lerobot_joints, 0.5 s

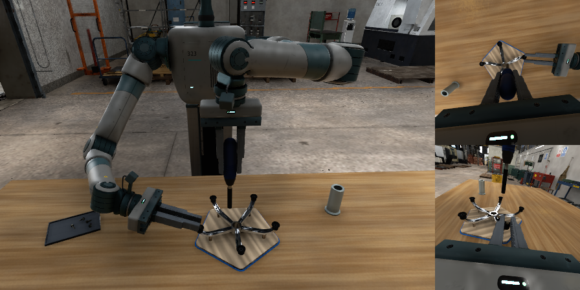R joints 32 27 -35 84 -73 56 -71, 652 -34 78, 17 96 -23, 99 -17 0, 15. L joints 93 20 -83 86 -88 98 -113, 646 58 250, -1 0 -100, 0 -100 0, 31. Torso joints 683. Camera 1173 22 586, -89 1 -46, 2 100 -1
{"right_j1.pos": 31.8, "right_j2.pos": 27.3, "right_j3.pos": -35.0, "right_j4.pos": 84.2, "right_j5.pos": -72.8, "right_j6.pos": 56.2, "right_j7.pos": -71.5, "right_grip.pos": 12, "left_j1.pos": 92.9, "left_j2.pos": 19.5, "left_j3.pos": -83.3, "left_j4.pos": 86.4, "left_j5.pos": -87.7, "left_j6.pos": 98.1, "left_j7.pos": -112.7, "left_grip.pos": 24, "t1.pos": 683.5}

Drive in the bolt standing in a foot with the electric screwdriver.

{"right_j1.pos": 31.9, "right_j2.pos": 27.5, "right_j3.pos": -35.6, "right_j4.pos": 84.0, "right_j5.pos": -73.7, "right_j6.pos": 56.1, "right_j7.pos": -71.0, "right_grip.pos": 12, "left_j1.pos": 90.6, "left_j2.pos": 11.6, "left_j3.pos": -84.9, "left_j4.pos": 79.5, "left_j5.pos": -90.7, "left_j6.pos": 95.2, "left_j7.pos": -112.1, "left_grip.pos": 12, "t1.pos": 683.1}
